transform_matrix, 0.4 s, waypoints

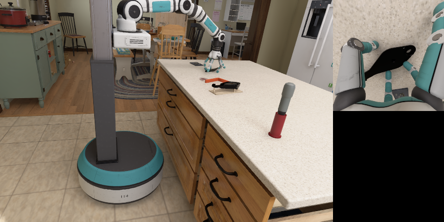R 727 242 777, -3 5 -100, -51 86 6, 82, tips 0 -49 147, 112 -36 129, 29 39 147, -29 40 146, -113 -37 129. Base. Camera -51 -1357 1184, 23 88 -41, 97 -23 6
matrix: -0.857 -0.514 -0.029 0.727 -0.515 0.856 0.047 0.242 0.001 0.055 -0.998 0.777; gripper: 0.082; thumb: 0.000 -0.049 0.147; index: 0.112 -0.036 0.129; middle: 0.029 0.039 0.147; ring: -0.029 0.040 0.146; little: -0.113 -0.037 0.129
base: 0.000 0.000 0.000

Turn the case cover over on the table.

matrix: -0.858 -0.514 -0.026 0.725 -0.514 0.857 0.045 0.242 -0.001 0.052 -0.999 0.772; gripper: 0.078; thumb: 0.000 -0.044 0.147; index: 0.113 -0.036 0.130; middle: 0.025 0.036 0.147; ring: -0.029 0.039 0.147; little: -0.112 -0.036 0.130
